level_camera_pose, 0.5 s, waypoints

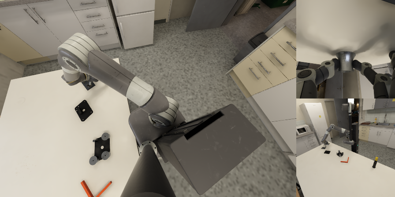R -385 735 528, 37 70 60, -82 -6 57, 26, tips 0 -25 175, 30 105 171, 0 24 177, -30 106 171. Base. Head -30 68. Camera 764, 0 93 37, 100 0 0
R404684382537570560418494557026t500500500i500500500m500500500r500500500 B500500500 E500500

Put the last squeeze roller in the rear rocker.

R404679382514590542416489552011t500519492i500490505m500471488r500492505
